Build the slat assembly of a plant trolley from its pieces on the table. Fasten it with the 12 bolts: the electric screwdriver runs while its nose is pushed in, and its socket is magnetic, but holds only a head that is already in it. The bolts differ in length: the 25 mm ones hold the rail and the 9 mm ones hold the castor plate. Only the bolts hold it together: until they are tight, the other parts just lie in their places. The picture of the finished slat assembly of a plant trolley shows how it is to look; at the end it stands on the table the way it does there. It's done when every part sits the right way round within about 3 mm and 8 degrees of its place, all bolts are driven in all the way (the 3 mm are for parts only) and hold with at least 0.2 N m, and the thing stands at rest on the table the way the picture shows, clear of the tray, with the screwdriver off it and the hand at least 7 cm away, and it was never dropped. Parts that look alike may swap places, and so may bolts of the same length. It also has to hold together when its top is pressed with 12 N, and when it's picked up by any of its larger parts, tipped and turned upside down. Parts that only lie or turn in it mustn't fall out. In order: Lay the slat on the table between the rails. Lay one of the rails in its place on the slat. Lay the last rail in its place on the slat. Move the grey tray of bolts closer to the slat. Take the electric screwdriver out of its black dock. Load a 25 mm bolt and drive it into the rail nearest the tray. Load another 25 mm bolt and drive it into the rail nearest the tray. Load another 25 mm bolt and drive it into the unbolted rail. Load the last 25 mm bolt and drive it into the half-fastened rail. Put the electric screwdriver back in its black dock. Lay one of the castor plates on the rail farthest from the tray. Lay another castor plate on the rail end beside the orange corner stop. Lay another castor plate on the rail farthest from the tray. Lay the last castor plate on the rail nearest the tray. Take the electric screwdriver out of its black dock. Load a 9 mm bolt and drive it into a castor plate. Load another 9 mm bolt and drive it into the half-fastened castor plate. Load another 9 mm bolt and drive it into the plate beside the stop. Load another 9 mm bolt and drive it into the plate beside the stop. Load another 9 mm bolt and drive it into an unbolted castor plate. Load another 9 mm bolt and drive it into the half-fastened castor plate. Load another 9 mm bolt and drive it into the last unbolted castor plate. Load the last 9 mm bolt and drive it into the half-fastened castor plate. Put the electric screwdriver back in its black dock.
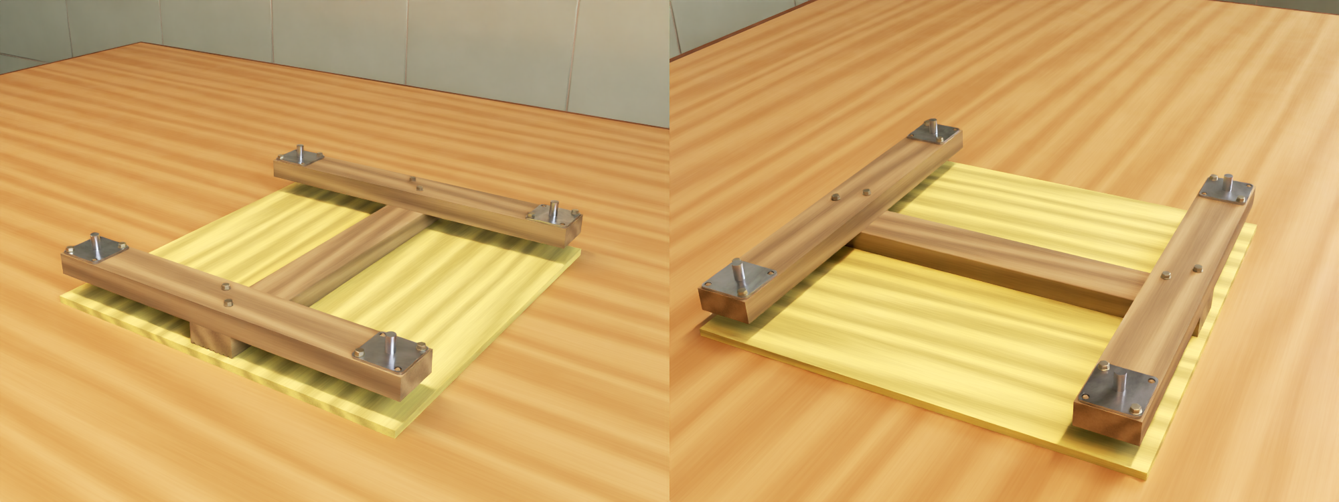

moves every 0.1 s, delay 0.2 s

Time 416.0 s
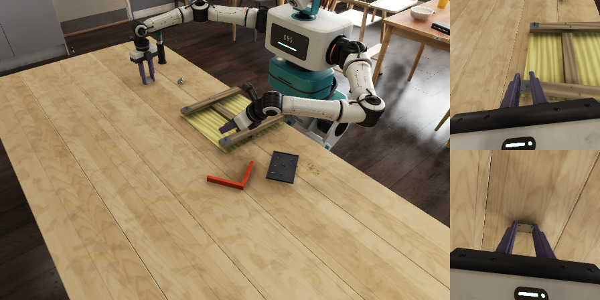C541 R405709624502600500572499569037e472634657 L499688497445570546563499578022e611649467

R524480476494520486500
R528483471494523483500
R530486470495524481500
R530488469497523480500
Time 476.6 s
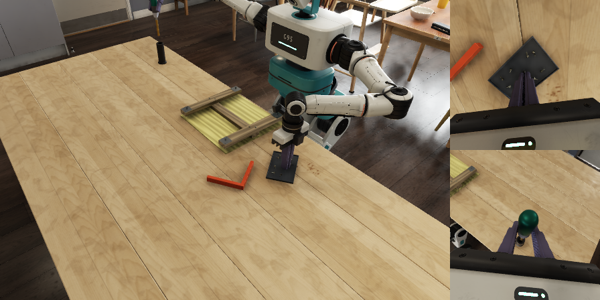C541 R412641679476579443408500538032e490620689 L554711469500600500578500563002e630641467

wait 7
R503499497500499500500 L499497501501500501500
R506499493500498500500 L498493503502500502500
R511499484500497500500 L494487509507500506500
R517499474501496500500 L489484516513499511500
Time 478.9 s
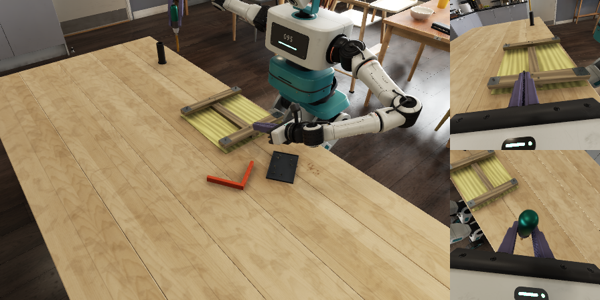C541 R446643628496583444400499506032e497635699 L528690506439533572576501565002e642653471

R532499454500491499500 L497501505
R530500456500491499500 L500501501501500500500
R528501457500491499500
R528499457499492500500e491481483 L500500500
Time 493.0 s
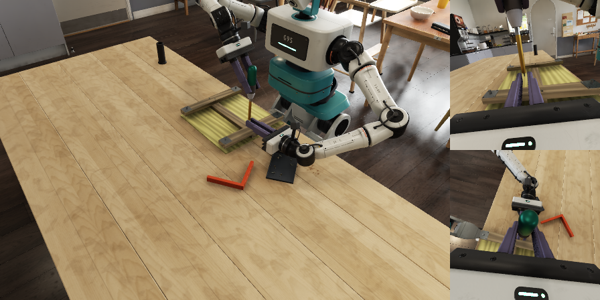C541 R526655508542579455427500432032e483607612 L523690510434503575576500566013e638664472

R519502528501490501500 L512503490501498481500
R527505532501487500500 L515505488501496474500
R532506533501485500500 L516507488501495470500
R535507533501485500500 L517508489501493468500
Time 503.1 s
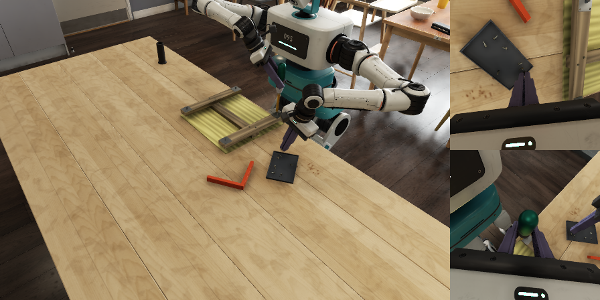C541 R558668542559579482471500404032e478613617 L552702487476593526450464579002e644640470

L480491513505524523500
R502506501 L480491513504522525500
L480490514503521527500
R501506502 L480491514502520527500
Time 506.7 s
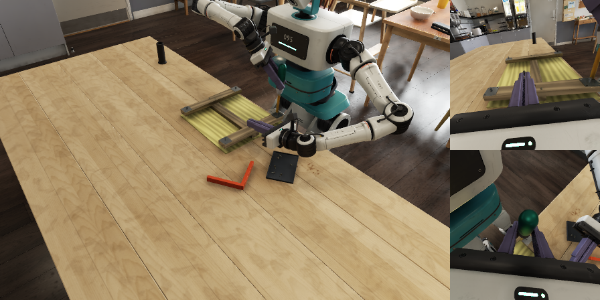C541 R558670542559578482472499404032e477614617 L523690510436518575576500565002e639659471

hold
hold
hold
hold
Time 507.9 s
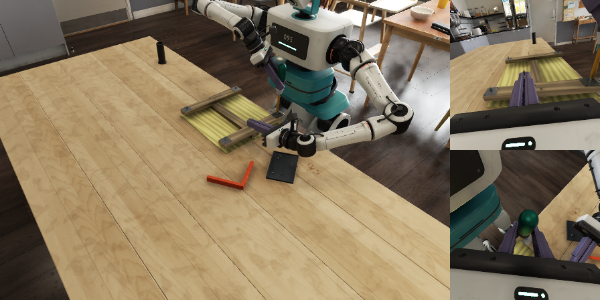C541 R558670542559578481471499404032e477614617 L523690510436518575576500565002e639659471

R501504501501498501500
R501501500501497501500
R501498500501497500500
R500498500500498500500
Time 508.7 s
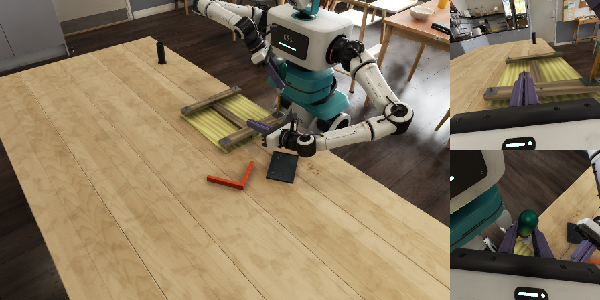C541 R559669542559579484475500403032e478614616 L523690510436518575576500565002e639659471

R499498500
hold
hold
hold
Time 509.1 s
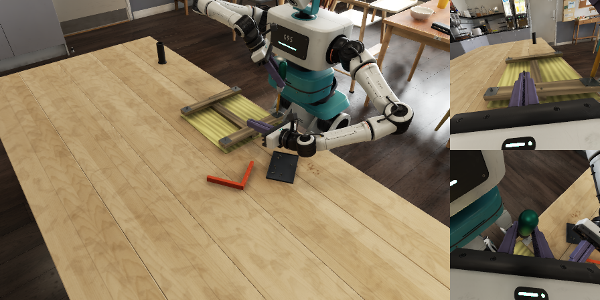C541 R558667542559579484475500403032e478613616 L523690510436518575576500565002e639659471

hold
R500498500
R498495498500501500500
R494490494500503500500
R488484487500507500500
R480479479501511501500
R472478472501514501500
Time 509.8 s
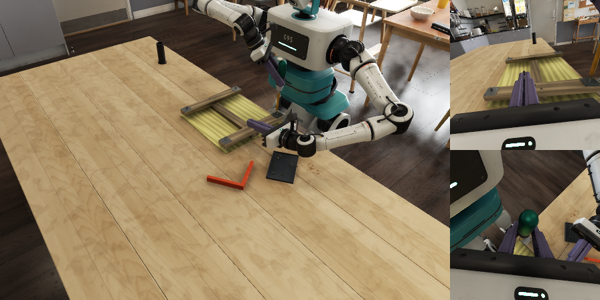C541 R557665541559579483473500404032e479613616 L523690510436518575576500565002e639659471

R467479468500516501500
R465481466499517501500
R465482465499517500500
R466483465499516499500
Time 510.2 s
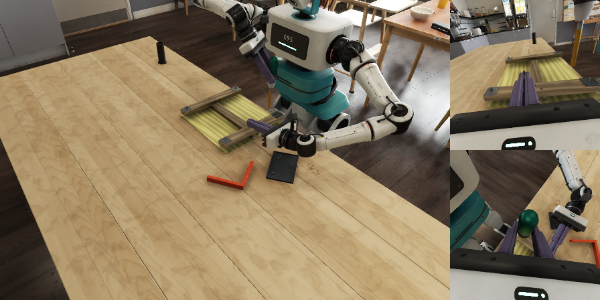C541 R544655527552580471451500413032e481606617 L523690510436518575576500565002e639659471

R469487467499515499500
R475495472499513500500
R482501480499510500500
R490504490499505500500
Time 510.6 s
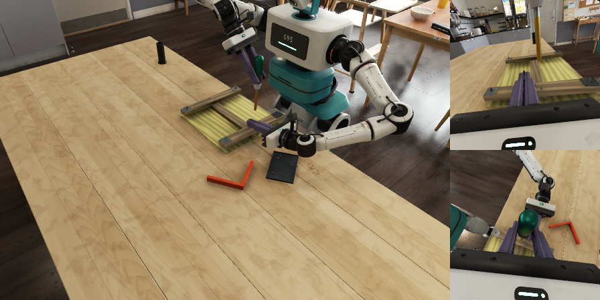C541 R529649513545579459432501427032e484605613 L523690510436518575576500565002e639659471

R496505497
hold
hold
R500500500500501500500
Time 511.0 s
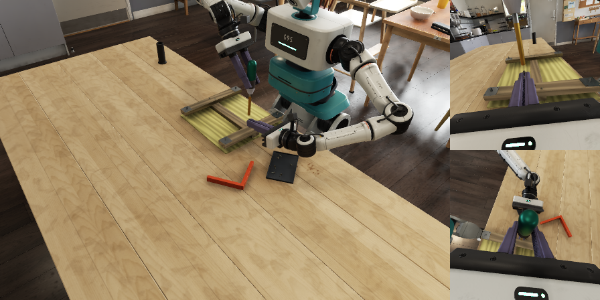C541 R525650508542579455427500431032e484605612 L523690510436518575576500565002e639659471

hold
hold
hold
hold
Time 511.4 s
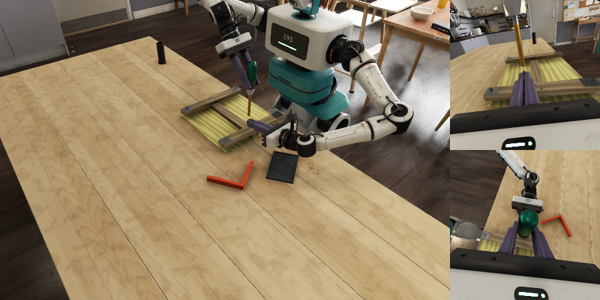C541 R525651508541579455427500432032e484605612 L523690510436518575576500565002e639659471

hold
R501500500
R502504500
R502507500
R501505500
hold
L500499500
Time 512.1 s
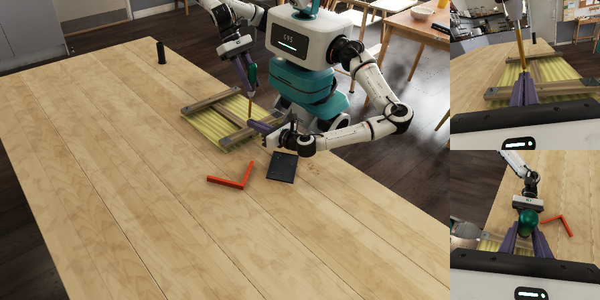C541 R526653508541579455427500432032e483606612 L523690510436518575576500565002e639659471

hold
hold
R500500499
R500501499
R500502499
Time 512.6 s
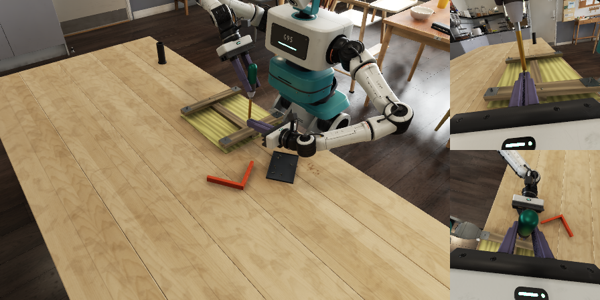C541 R526653508541579455427500432032e483606612 L523690510436518575576500565002e639659471

R500503499
R500504500
R500505500
R499506500
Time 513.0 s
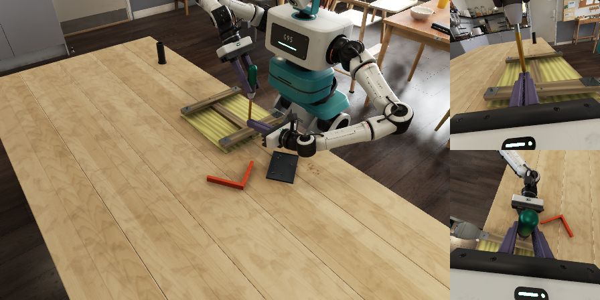C541 R526654508542579455427500432032e483606611 L523690510436518574576500565002e639659471

R499506500 L500497501500500501500
R499506500 L500497501501500502500
L499496501504500504500
R500505500 L499496502506501505500
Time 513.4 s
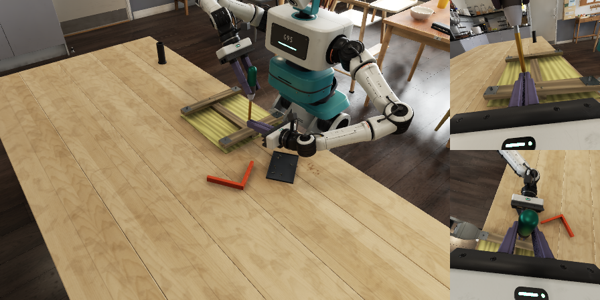C541 R526655507542579455427500432032e483607611 L523691510436519574575500566002e639659471

L499497502507500506500
L499497502507500506500
L499498500506500505500
R500505499 L499498500504500504500
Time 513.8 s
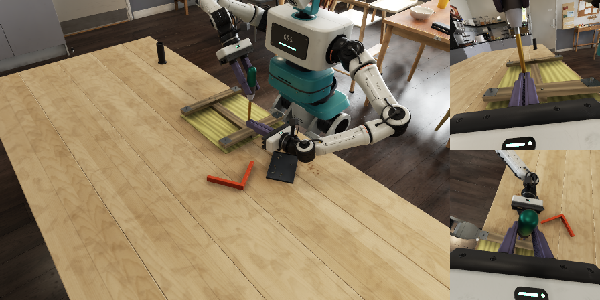C541 R526656508542579455427500432032e483607611 L523690510435507575576500565002e638663472

L500498500
R500503500
R500501501
R501499500
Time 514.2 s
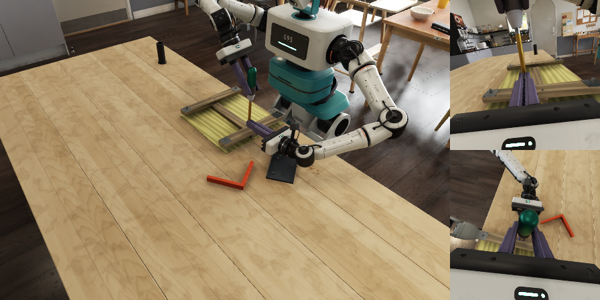C541 R526656507542579455427500432032e483607611 L523690510435503576576500565003e637665472

R501498500
R501498500
hold
hold
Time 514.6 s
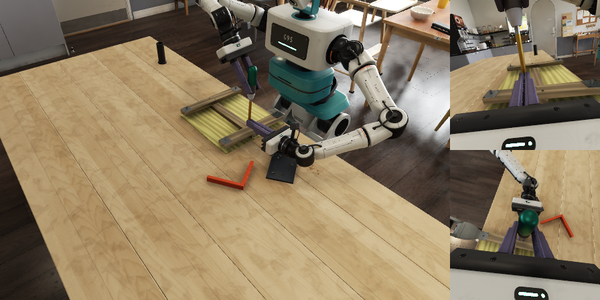C541 R526655507541579455427500432032e483606611 L523690510435502576576500565002e637665472

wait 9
L500500500500500500514
L500500500500500500511
hold
hold
hold
hold
hold
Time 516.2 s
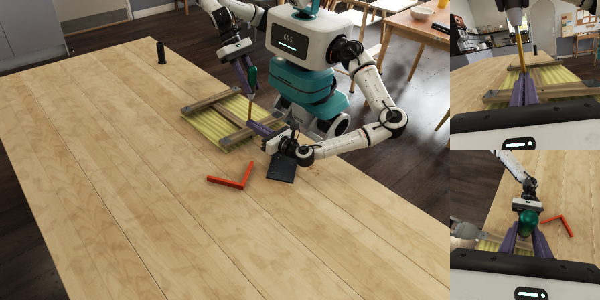C541 R526655507541579455427500432032e483607611 L523690510435502576576500565004e637665472

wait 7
R500499502500499500500 L501500499499500500500
R500499506500498500500 L503500496498500500500
R505500514500495500500 L506501491493499501500
R515501522500491500500 L508503485486499501500
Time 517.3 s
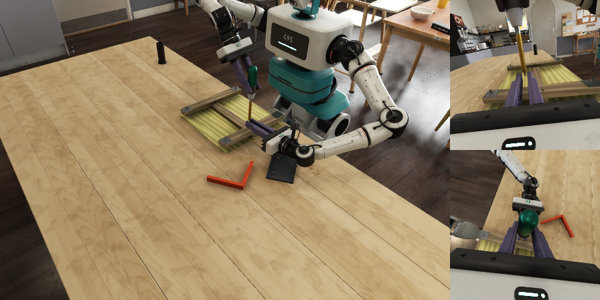C541 R526655508542579456428500431032e483607612 L523690510435503576576501565013e638664472

R527502526501486500500 L510505480479499501500
R536505527501483501500 L510506476472499501500
R541508527500482500500 L511507475467501501495
R542509527500481499500 L511508473466503501500
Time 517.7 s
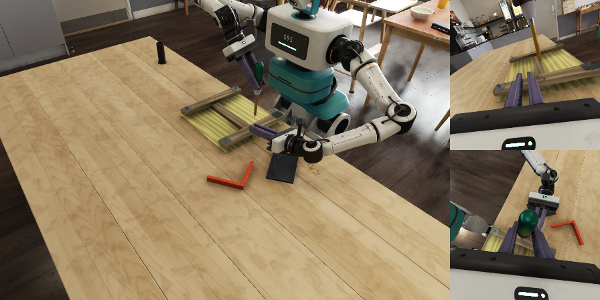C541 R537656519549580465442500418032e481608614 L527692501433525570574523563013e643657472

R537510524500483499500 L511508473466505500500
R532512519500486499500 L512508472466506498500
R523512514500489499500 L512508472466508497500
R513511508500494499500 L512508471467510495500
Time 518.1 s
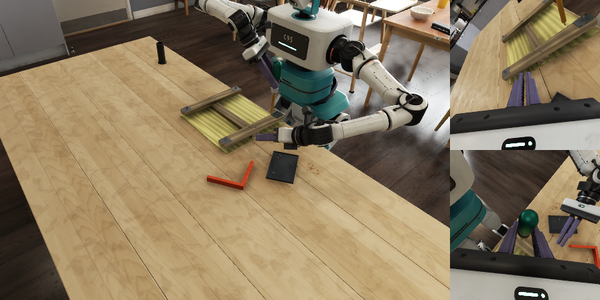C541 R552660528556579477462500407032e481610612 L532695491436554555577549542006e647651472

R505507503500497499500 L512508471468512493500e494491497
R501502501 L512508471469513492500
L511508470470514491500
L512508470471515489500
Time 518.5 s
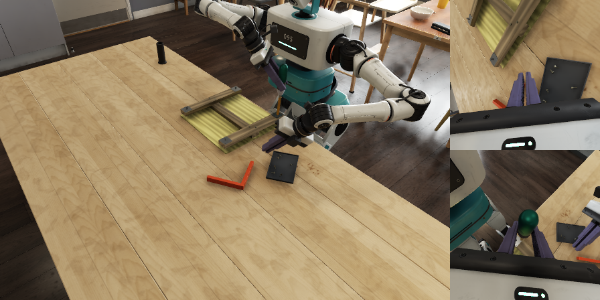C541 R557665531559579482471500404032e481613609 L537699476450582527585553496006e645645471

L512507470472516487500
L513506470474517485500
L512507473477515485500
L510509477481513487500
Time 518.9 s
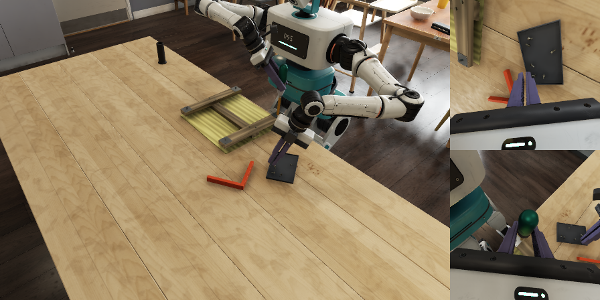C541 R557665531559579482471500404032e481613609 L543702463470595498586526457006e638645469

L507508484486510490500
L504506490491506493500
L502504495495503496500e495497499
hold
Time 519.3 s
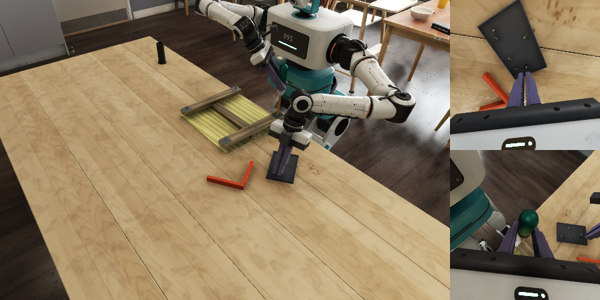C541 R557665531559579482471500404032e481613609 L546705455483597480581502441006e632645468

hold
hold
hold
hold
hold
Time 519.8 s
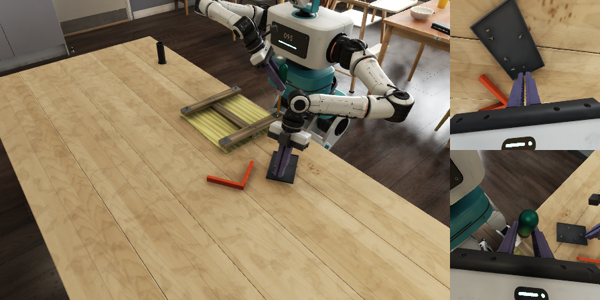C541 R557665531559579482471500404032e481612609 L546706455485596479580500440006e632645467

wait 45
R500500500 L500501500
R500502501 L502503503500501500500
R499504502 L503506505500502500500
R499504501 L503506503
R499503500 L502505502
R500502500 L501504501
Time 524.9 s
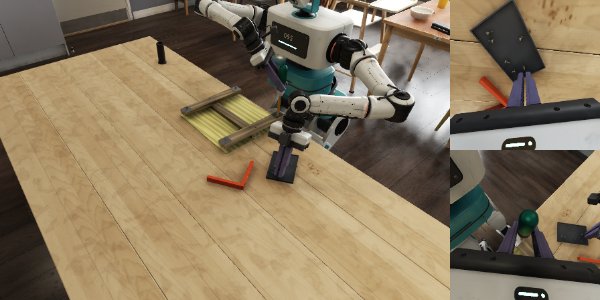C541 R557666532559579482471500404032e481613609 L547707456484596479579500439006e633645468

R500500500 L500504500
L500502501
R500499499 L501500503
R501499500 L503500504
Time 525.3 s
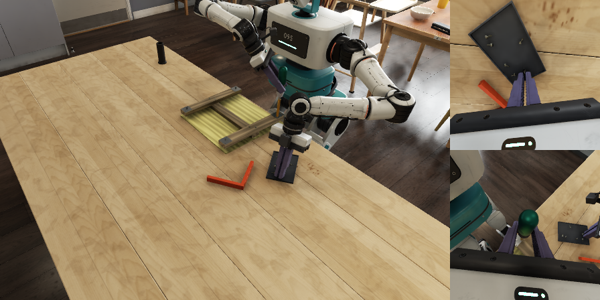C541 R557667532559579482471500404032e480613609 L547710456484596479579500439006e633646468

R501499501 L504500505501500499500
R500499502 L503501505503500498500
R499499502 L502501503504500497500
L501501501505500496500
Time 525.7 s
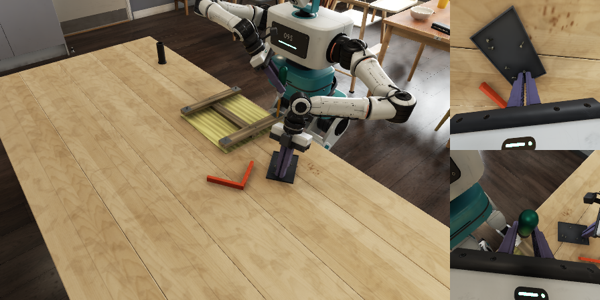C541 R557667532559579482471500404032e481613609 L549710458485597480579500439006e634646468

R499500500 L501500500506500495500
R499500499 L500501499506500495500
R499500498 L499501499507500495500
R500500499 L499501500507500495500
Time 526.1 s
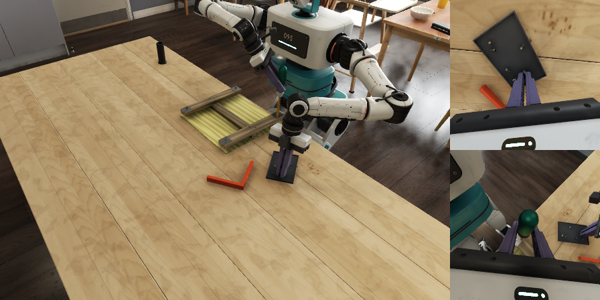C541 R557667532559578482471500404032e480613610 L549710459491599487579500439006e631646467

R501500501 L500501500506500496500
R501500501 L501500501504500497500
L500500500503500498500
L501500501
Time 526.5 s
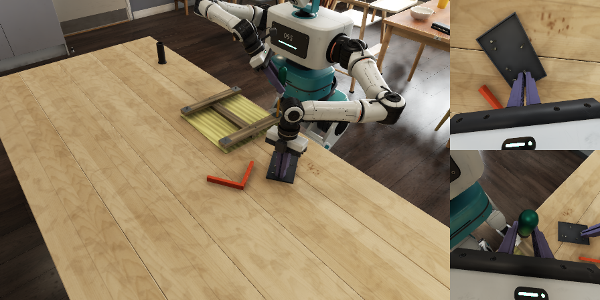C541 R557667532559579482471500404032e480614609 L549711458498600498579500439006e625646467

L502500503500500499500
L503501503
L502502502
hold
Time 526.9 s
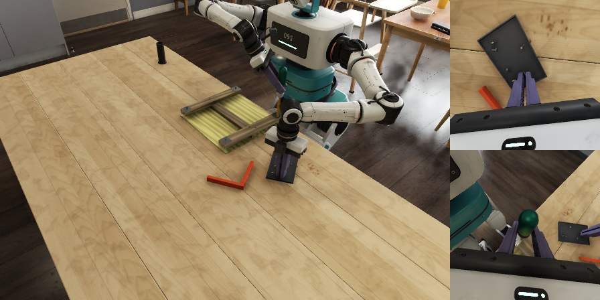C541 R557668532559579482471500404032e480614609 L549710459500600500579500439006e624646467

hold
L500501500500500500494
hold
hold
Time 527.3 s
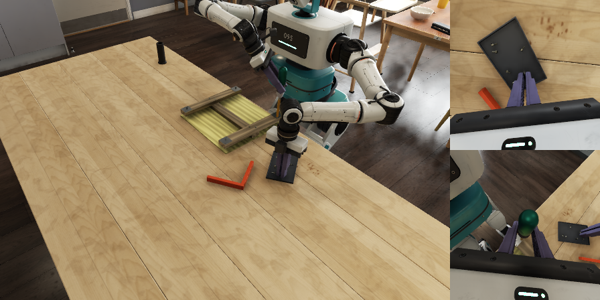C541 R557667532559579482471500404032e480614609 L550711460500600500579500439006e625646467

hold
hold
hold
hold
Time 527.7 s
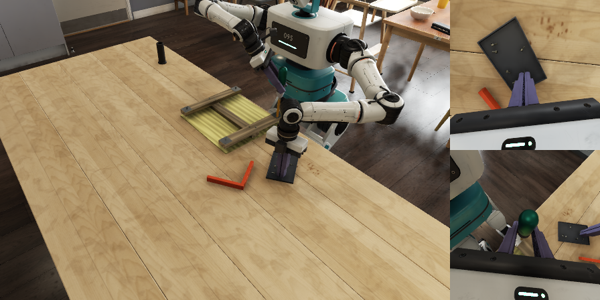C541 R557667532559579482471500404032e480614609 L550711460500600500579500439002e625646467

hold
hold
hold
hold
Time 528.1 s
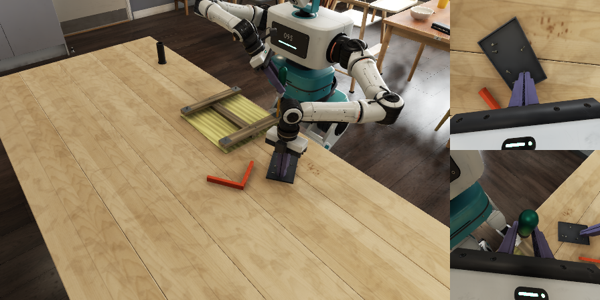C541 R557667532559579482471500404032e480614609 L550711460500600500579500439002e625646467

hold
hold
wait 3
R500500500 L500498501500499501500
R500502500 L499495502501498501500
